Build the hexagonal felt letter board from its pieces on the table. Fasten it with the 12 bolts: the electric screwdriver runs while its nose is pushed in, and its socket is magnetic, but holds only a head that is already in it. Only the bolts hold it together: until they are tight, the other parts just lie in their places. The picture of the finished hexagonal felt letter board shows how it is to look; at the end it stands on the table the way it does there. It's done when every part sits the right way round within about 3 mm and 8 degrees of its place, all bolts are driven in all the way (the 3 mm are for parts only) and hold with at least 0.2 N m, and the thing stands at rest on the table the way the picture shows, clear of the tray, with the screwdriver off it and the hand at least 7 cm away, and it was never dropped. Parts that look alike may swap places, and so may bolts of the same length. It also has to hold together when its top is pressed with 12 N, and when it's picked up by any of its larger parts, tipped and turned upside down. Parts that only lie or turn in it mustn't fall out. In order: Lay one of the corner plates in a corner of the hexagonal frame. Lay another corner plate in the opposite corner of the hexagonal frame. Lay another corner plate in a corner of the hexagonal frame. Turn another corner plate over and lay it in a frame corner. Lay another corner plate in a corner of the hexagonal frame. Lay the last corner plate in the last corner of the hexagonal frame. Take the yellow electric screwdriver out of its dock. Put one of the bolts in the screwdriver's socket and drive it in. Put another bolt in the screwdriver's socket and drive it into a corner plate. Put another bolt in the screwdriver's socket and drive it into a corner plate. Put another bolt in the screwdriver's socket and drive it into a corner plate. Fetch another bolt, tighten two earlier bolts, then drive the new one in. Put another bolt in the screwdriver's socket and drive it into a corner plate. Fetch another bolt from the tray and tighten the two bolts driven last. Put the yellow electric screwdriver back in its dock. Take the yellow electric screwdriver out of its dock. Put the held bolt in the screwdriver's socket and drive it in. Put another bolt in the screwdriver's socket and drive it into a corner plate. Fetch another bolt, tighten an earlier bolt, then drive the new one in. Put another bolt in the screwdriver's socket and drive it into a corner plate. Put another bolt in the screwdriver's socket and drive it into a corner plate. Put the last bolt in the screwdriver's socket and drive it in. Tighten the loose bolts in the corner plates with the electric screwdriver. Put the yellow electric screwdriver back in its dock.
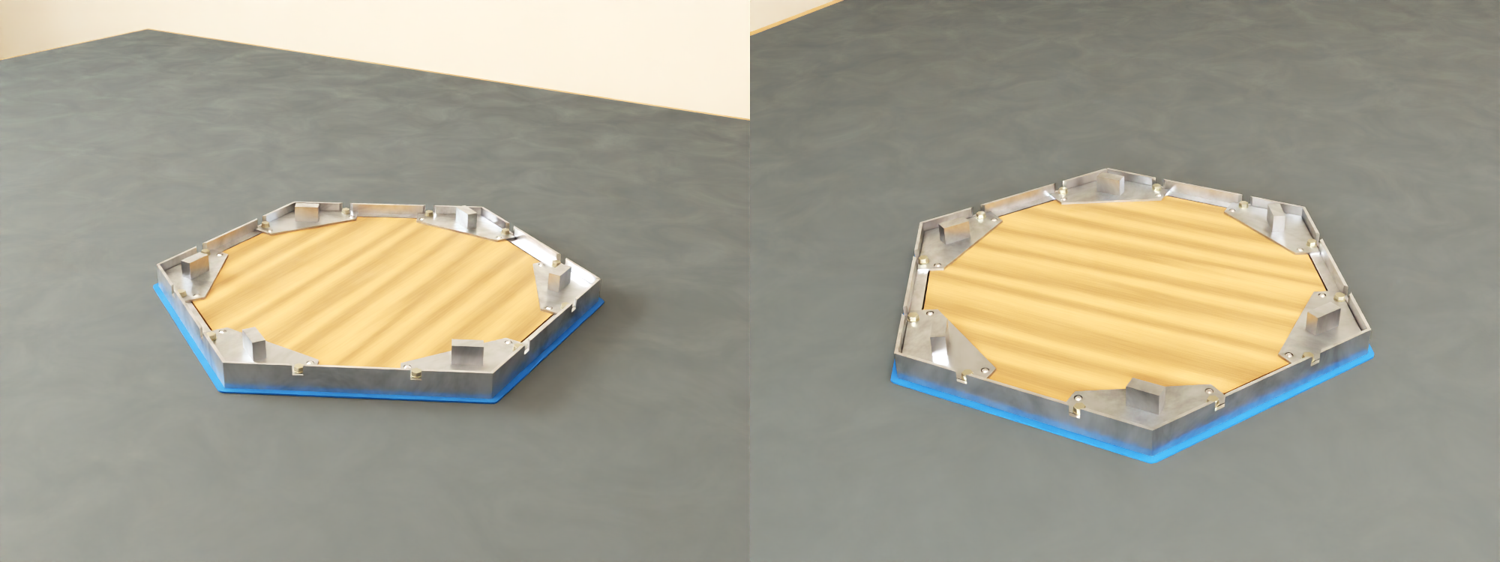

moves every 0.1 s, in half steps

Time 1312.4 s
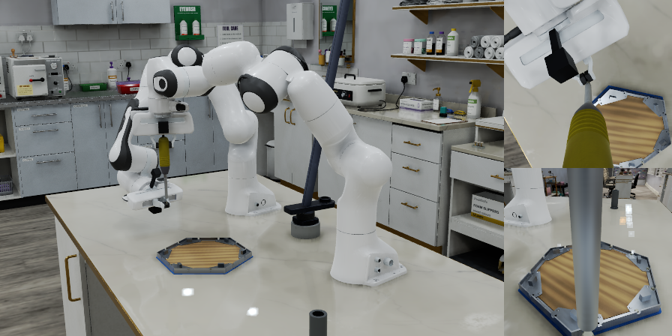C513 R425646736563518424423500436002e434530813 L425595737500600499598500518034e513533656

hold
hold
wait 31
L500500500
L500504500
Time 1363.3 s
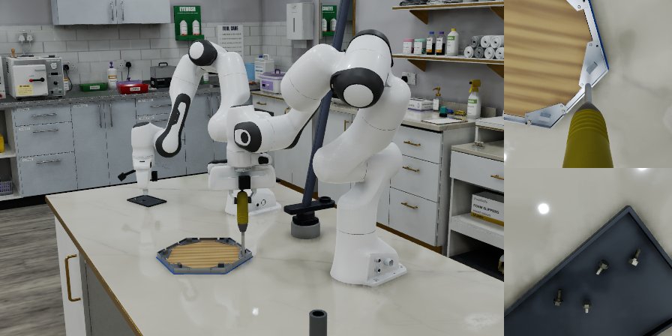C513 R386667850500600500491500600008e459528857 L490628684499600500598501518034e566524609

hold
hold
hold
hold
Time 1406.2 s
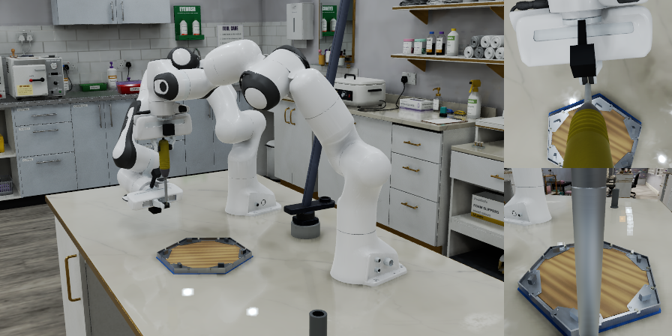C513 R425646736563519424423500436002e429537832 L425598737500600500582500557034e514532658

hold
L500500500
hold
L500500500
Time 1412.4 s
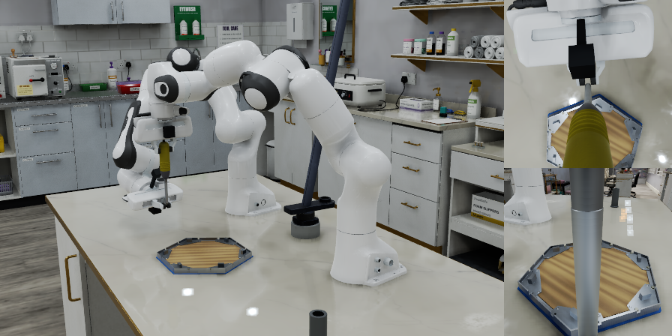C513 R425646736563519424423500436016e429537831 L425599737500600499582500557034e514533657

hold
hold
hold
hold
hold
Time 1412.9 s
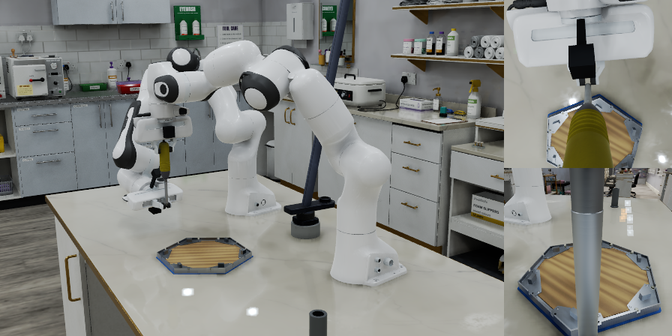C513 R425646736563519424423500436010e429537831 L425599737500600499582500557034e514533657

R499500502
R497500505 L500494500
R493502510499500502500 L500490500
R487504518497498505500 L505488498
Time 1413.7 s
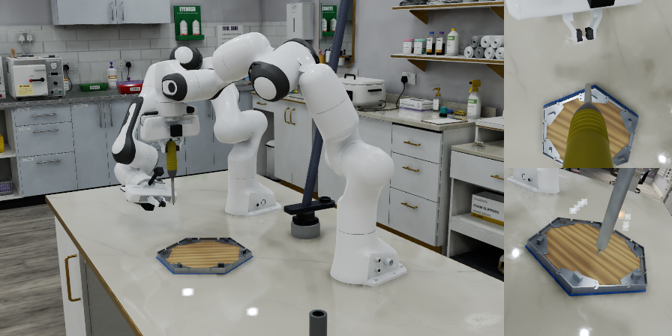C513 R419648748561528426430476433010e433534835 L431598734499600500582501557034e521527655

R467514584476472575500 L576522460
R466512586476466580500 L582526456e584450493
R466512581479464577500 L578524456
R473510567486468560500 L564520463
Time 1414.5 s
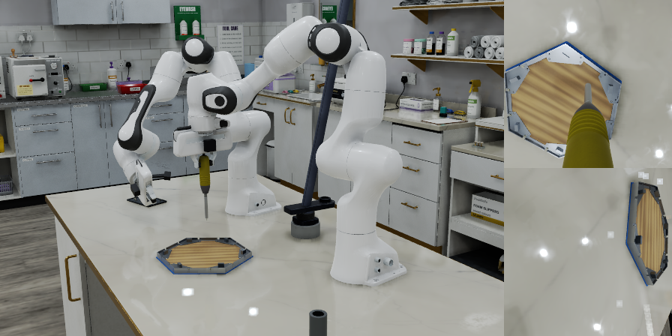C513 R408653777551561439512425435010e446525839 L459607719501600500583499556034e561512673

R465512583486448564500 L574522455
R464512589487442565500 L581524454497498501500
R465514588490438564500 L581526454
R466514586494434562500 L578528456
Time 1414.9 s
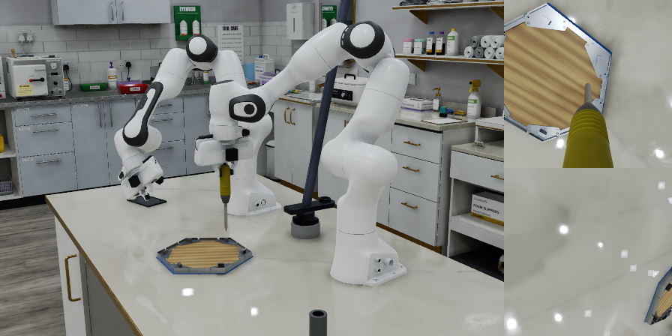C513 R399656798539579453575443467010e452524842 L478614708499600500582501557034e584515682

R465514588495432558500 L572530460
R464512589498428553500 L556530468e552516504
R464512589502426550500 L540526478
R464514589505424547500 L524518488
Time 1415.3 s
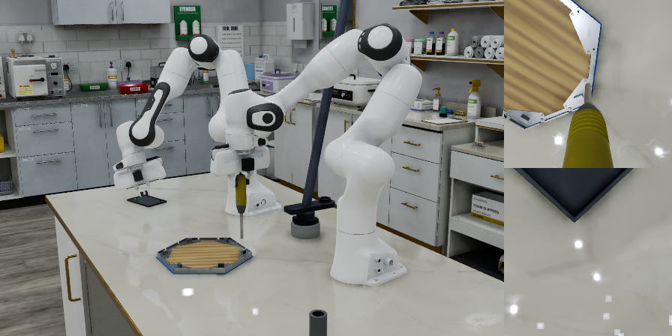C513 R391659818526592470596479518010e455523845 L489620702500600500582500557034e596519683

R466514590507422544500 L512510495
R466514590509420540500e506510528 L504504497
R464514589512420538500
R466514586515422532500
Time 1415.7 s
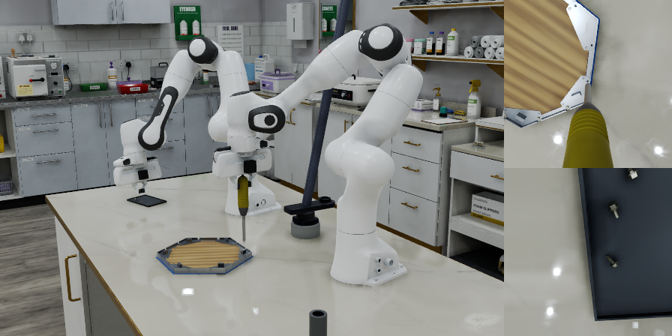C513 R383662837511599488570501571010e456525851 L490621701500600499582500557034e596519682

R468514578516428526500
R475518563515442519500
R482520545512460511500
R490518524508480506500
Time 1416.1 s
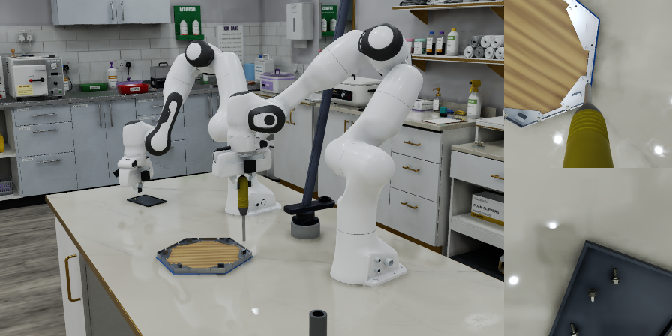C513 R378665850501600499537500593010e455529855 L490621701500600499582500557034e596519682

R496514509503492504500
hold
hold
hold
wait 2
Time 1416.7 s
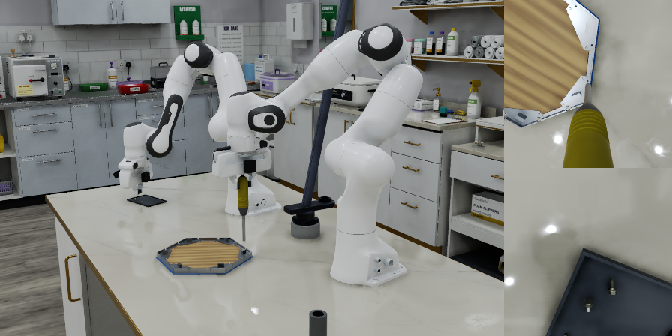C513 R378667850500600500535500594010e454530856 L490621701500600499582500557034e596519682

R500500500
hold
hold
hold
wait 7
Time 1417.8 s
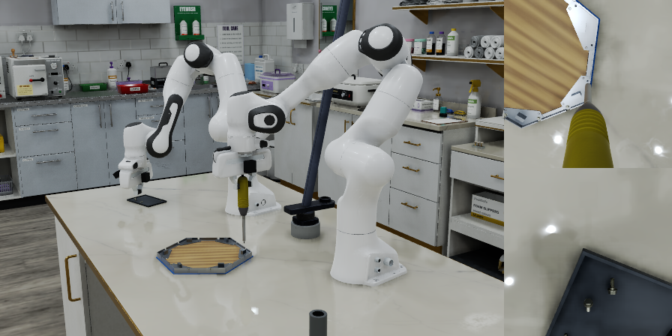C513 R378667850500600500535500594010e454530856 L490621701500600499582500557034e596519682

hold
hold
hold
hold
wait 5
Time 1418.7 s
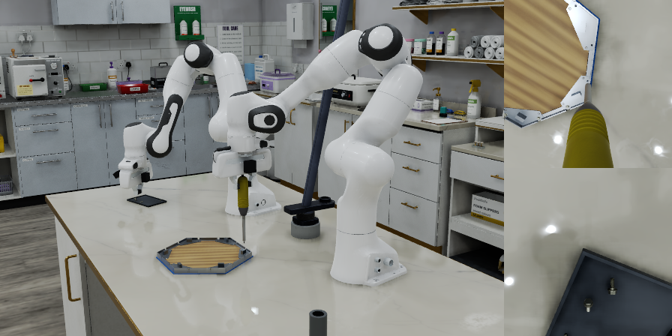C513 R378667850500600500535500594010e454530856 L490621701500600499582500557034e596519682

hold
hold
hold
hold
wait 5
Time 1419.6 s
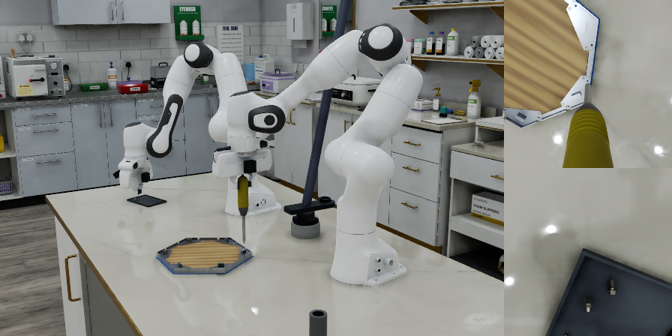C513 R378667850500600500535500594010e454530856 L490621701500600499582500557034e596519682

hold
hold
hold
hold
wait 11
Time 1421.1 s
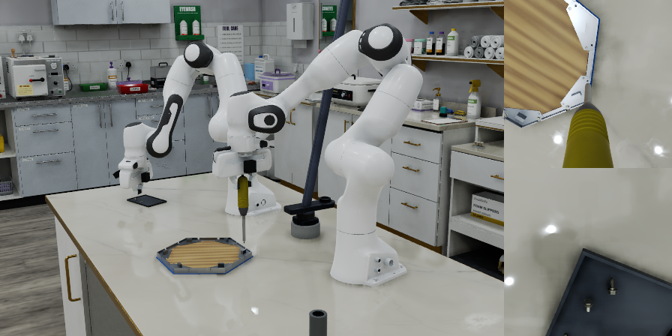C513 R378667850500600500535500594010e454530856 L490621701500600499582500557034e596519682

hold
hold
hold
hold
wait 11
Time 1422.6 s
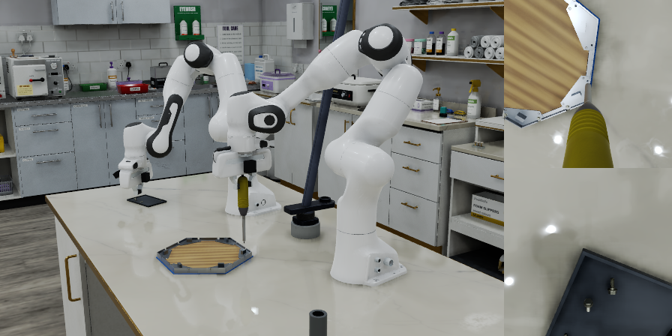C513 R378667850500600500535500594010e454530856 L490621701500600499582500557034e596519682

hold
hold
hold
hold
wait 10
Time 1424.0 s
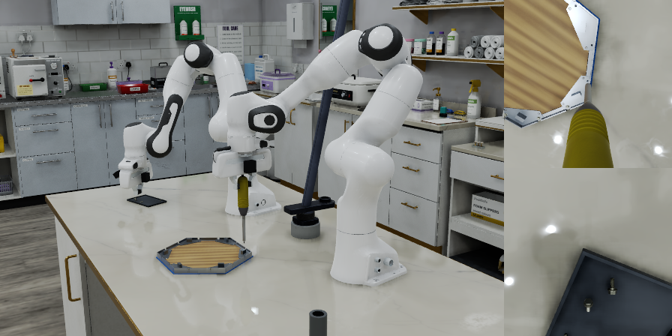C513 R378667850500600500535500594010e454530856 L490621701500600499582500557034e596519682

hold
hold
hold
hold
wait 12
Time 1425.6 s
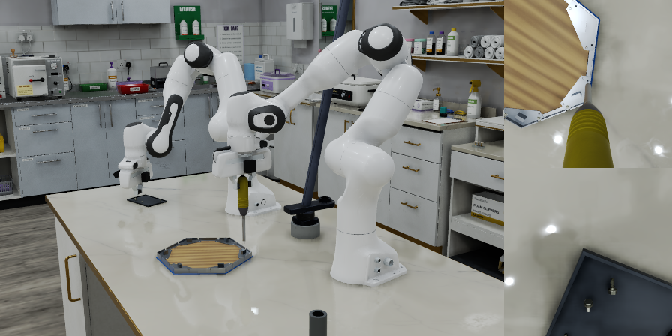C513 R378667850500600500535500594010e454530856 L490621701500600499582500557034e596519682

hold
hold
hold
hold
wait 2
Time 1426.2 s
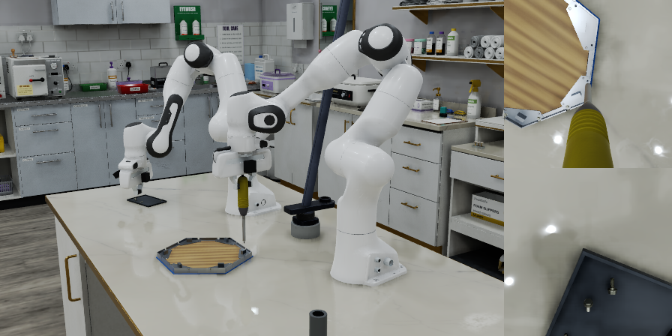C513 R378667850500600500535500594010e454530856 L490621701500600499582500557034e596519682

R500502500 L500502500
R500506500 L498508499
R500512500 L499514497
R500520500 L501516498
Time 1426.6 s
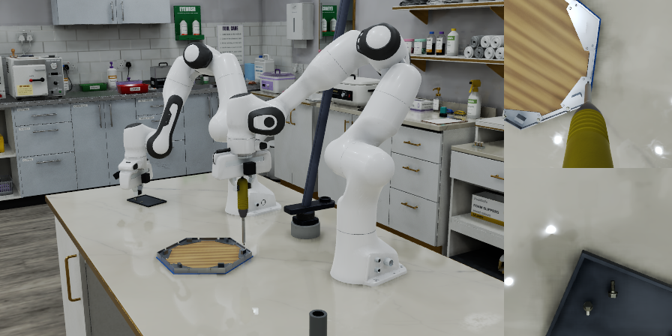C513 R378668851500600500535500594010e453531857 L490623701500600499582500557034e595518682

R500524500500502500500 L500514500
R500522500 L500510500
R500516500 L500506500
R500510500 L500504500
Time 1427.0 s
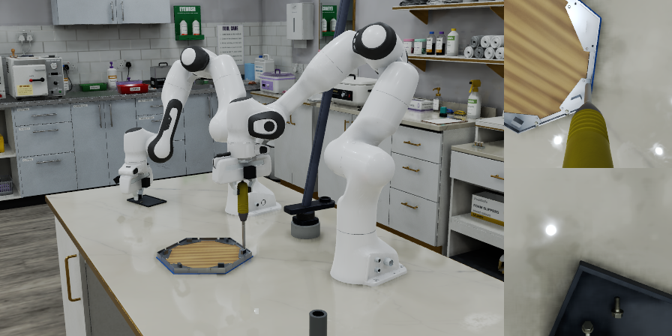C513 R378673851500600500536500593010e450534858 L490626701500600499582500557034e592517682

R500506500
R500506500 L502502501
hold
L500500500
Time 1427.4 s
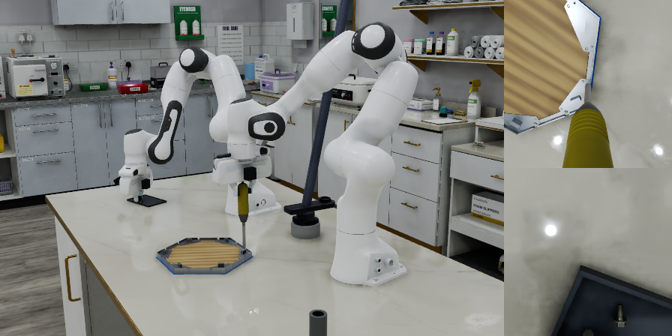C513 R378674850500600500536500593010e449535859 L490626701500600499582500557034e592517682

R500500500 L500500500
L500500500502500501500
L500500500
L498500499
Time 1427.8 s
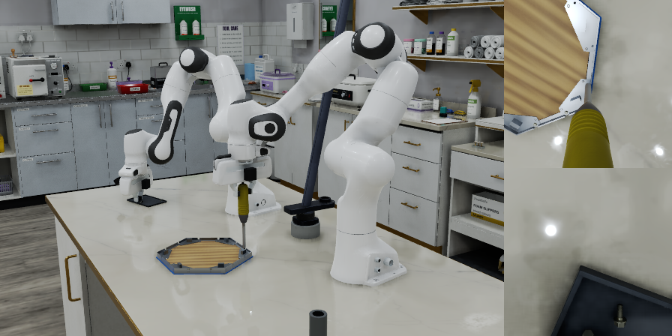C513 R378674850500600500536500593010e449535859 L490627701500600499582500557034e592517682

hold
L499500502
hold
L500500500
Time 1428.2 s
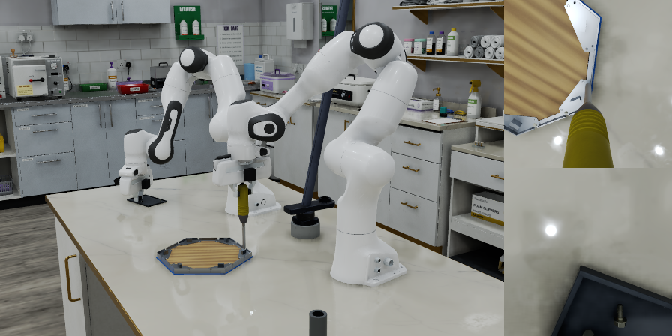C513 R378674850500600500536500593010e449535859 L490627701500600499582500557034e591517682

hold
hold
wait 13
R500500500500500500491
hold
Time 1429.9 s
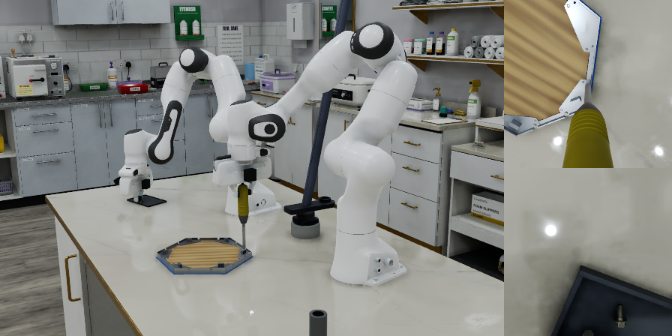C513 R378674850500600500536500593010e449535859 L490627701500600500582500557034e591517682

hold
hold
hold
hold
R500498500
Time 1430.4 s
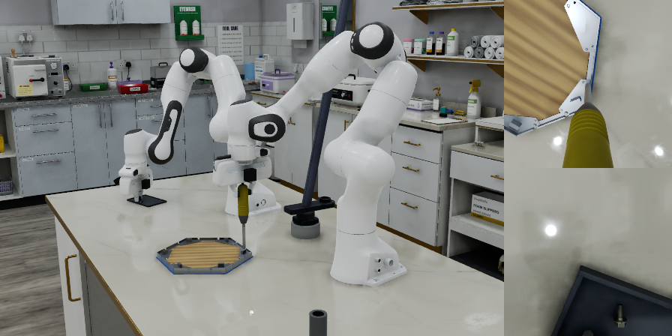C513 R378674850500600500536500593002e449535859 L490627701500600500582500557034e591517682

R500496500
R500490500
R500486500
R499486502
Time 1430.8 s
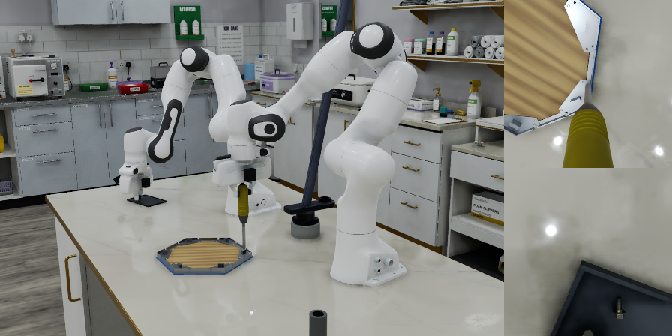C513 R378672850500600500536500593002e450533858 L490627701500600500582500557034e591517682

R500490500
R500494500
hold
hold
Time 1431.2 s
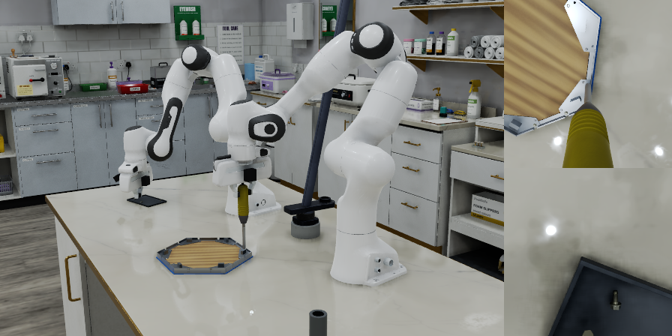C513 R378670851500600500536500593002e451532857 L490627701500600500582500557034e591517682

hold
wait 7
R500496500 L499502502
R501490498500502500500 L500506500
R505484489497512496500 L500508500
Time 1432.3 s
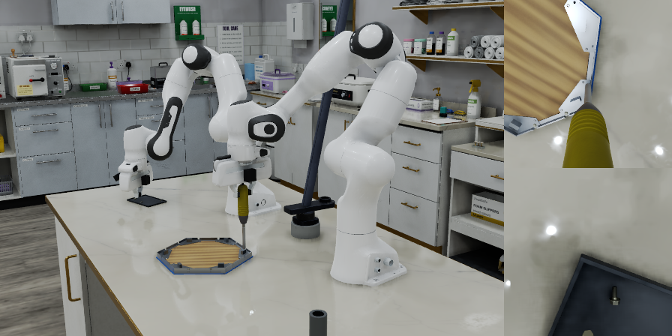C513 R378670850500600500537500593002e452532857 L490628701500600499582500557034e591517682

R510480476495524493500 L500510500
R515478456490542488500 L500510500
R525478437487560482500e513482482
R533482420486572475500
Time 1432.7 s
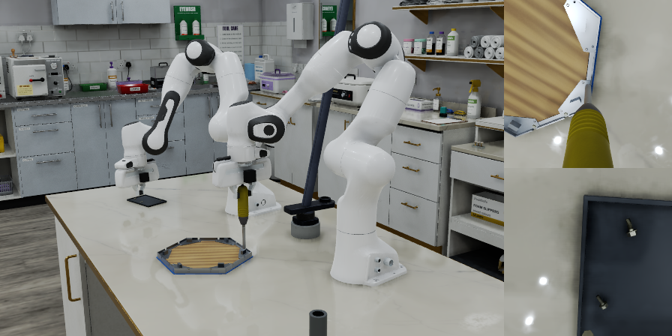C513 R383664839509599490570501572002e454528853 L490628701500600499582500557034e590517682

R536486411486578470500
R539488405488580465500
R539488405491580460500
R539486405495578457500
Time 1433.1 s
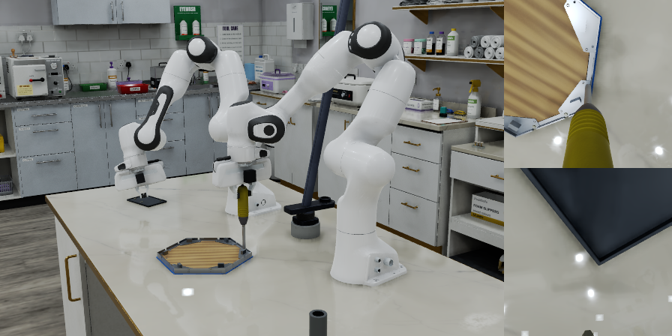C513 R391662819524593473596481518002e454525847 L490628701500600499582500557034e590517682

R540486403497576453500 L500508500
R540486403500574451500
R538486407504572448500e488500485
R539486405505570445500
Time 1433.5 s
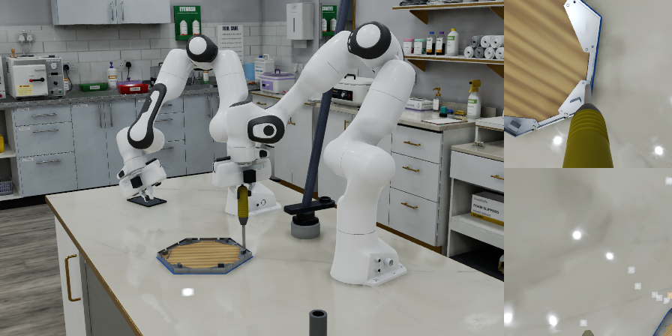C513 R400659798537583457577447465002e452523842 L490629701500600499582500557034e589516682

R540486403506568443500
R540486403510564440500
R539486405513560435500
R537488404514556433500
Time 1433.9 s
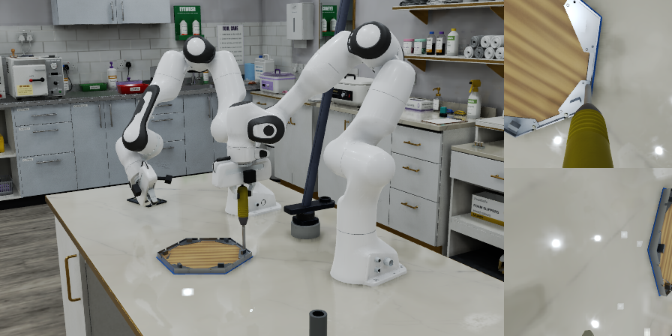C513 R408656778548567443521429433002e447524838 L490629701500600499582500557034e589516682

R536488406516554432500 L500508500
R538488407518550428500e464522495
R538486407520546425500 L502508501
R536486406523542424500
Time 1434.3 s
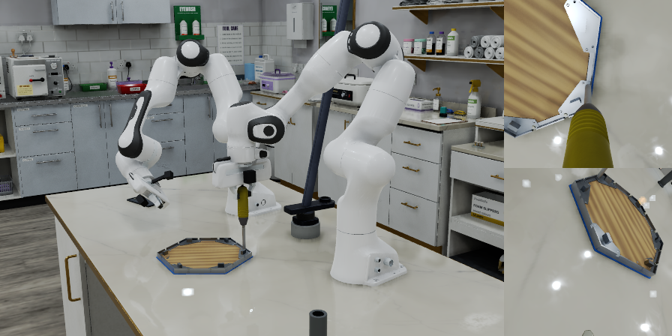C513 R416653757556548433457447427002e440529836 L490629701500600499582500557034e589516682

R536486406525536423500
R536486415523530428500
R530488428520524438500e464530491
R522492448514516454500 L500504500
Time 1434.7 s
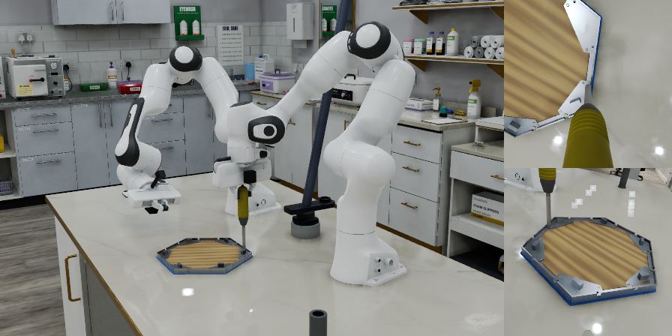C513 R423650741561532427427486433002e432534832 L490629701500600499582500557034e589516682

R515494465509510469500 L500500500
R506498483504506484500 L500498500
R501500494 L500500500
L500500500
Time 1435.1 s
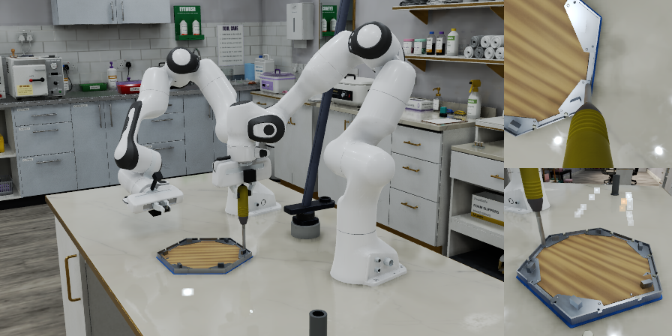C513 R425649737562525425423500436002e429537831 L490628701500600499582500557034e590517682

hold
hold
hold
hold
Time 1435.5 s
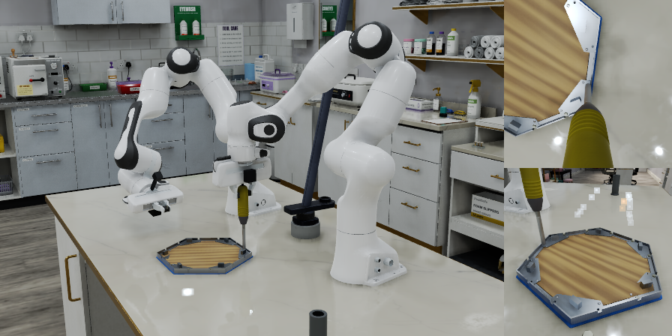C513 R425649737562525425423500436002e429537831 L490628701500600499582500557034e590517682

hold
hold
hold
hold
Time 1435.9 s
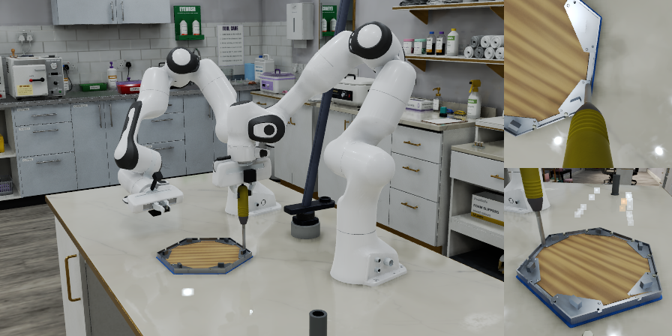C513 R425649737562525425423500436002e429537831 L490628701500600499582500557034e590517682

hold
hold
hold
hold
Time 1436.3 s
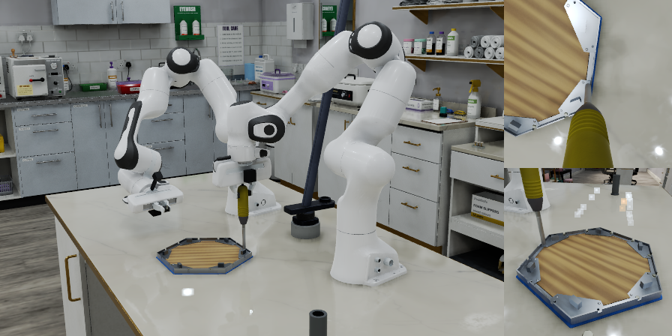C513 R425649737562525425423500436002e429537831 L490628701500600499582500557034e590517682

hold
hold
hold
hold
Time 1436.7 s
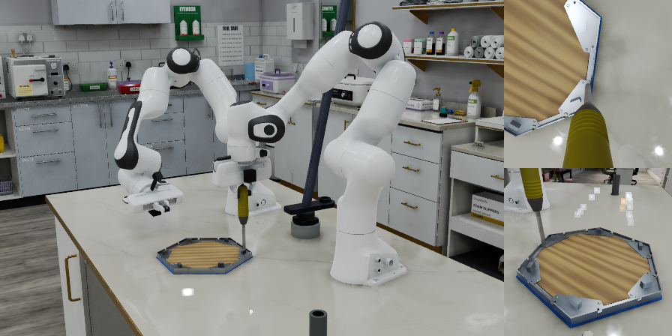C513 R425649737562525425423500436002e429537831 L490628701500600499582500557034e590517682

hold
hold
hold
hold
